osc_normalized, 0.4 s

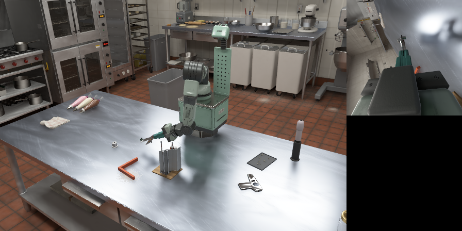R 350 -112 92, 21 -88 -42, -11 41 -91, 1. Camera 1507 891 947, -72 -54 -43, -59 81 -4

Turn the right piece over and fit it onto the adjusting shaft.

[0.045, 0.011, 0.076, 0.343, 0.124, 0.221, 1.00]
